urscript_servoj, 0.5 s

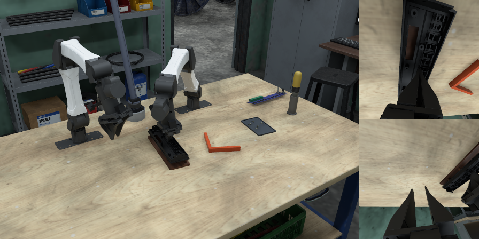R joints 8 -7 105 62 84 -15, 342 -250 150, 33 16 -93, -42 91 1, 28. L joints 49 40 64 74 98 40, 329 -14 54, 12 8 -99, 15 98 9, 0. Camera 1456 -687 853, -74 48 -48, 54 84 0
servoj([0.1482, -0.1187, 1.8252, 1.0756, 1.4580, -0.2611]) # right
rq_move(161) # right
servoj([0.8517, 0.7039, 1.1256, 1.2941, 1.7089, 0.6907]) # left
rq_move(254) # left

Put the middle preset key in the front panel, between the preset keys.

rq_move(162) # right
servoj([0.7925, 0.7386, 1.0982, 1.3084, 1.5802, 0.6340]) # left
rq_move(255) # left
